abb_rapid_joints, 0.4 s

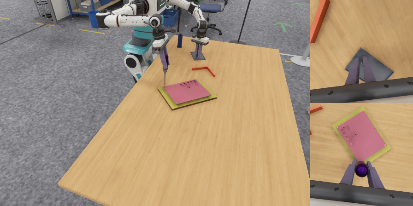R joints 84 106 -79 114 91 -79 8, 351 -520 191, 26 0 -97, 0 -100 0, 32. L joints 72 8 -88 77 73 -85 -41, 468 -7 22, 0 0 -100, -94 35 0, 12. Torso joints 344. Base. Camera 647 -1538 783, -26 72 -64, 94 34 0
T_ROB_R: MoveAbsJ [84.2,105.9,-79.4,113.9,91.4,-79.1,8.4], vmax, fine, tool0;
T_ROB_R: g_MoveTo 32.2;
T_ROB_L: MoveAbsJ [71.8,8.3,-88.3,77.1,72.6,-85.1,-41.2], vmax, fine, tool0;
T_ROB_L: g_MoveTo 12.2;
Set_torso [344.3];
Set_base [0.0,0.0,0.0];

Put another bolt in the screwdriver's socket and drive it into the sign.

T_ROB_R: MoveAbsJ [83.6,105.9,-80.1,114.0,91.1,-78.0,8.4], vmax, fine, tool0;
T_ROB_R: g_MoveTo 0.3;
T_ROB_L: MoveAbsJ [71.2,8.2,-88.7,76.5,72.1,-84.4,-41.6], vmax, fine, tool0;
Set_base [-0.1,0.0,0.0];
